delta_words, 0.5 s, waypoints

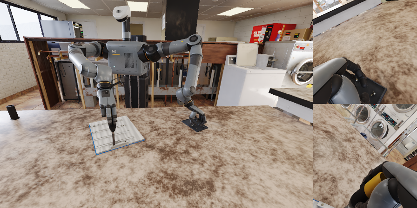R -195 321 583, 1 100 -2, 33 -2 -94, 27, tips 17 27 123, 26 70 124, 6 70 124, -14 42 56. L 265 466 783, -5 97 -25, -100 -5 1, 1, tips 17 -34 108, 25 -59 109, 6 -44 74, -13 -40 67. Base. Camera 1245, 1 38 92, 100 -2 0

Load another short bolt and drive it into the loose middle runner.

R left 5 up 5 tipright 1 close 15t504533487i500483495m499484494r500500500 L left 1 up 1 tipaway 0 close 1t500500500i500500500m500500500r500500499 B500500500
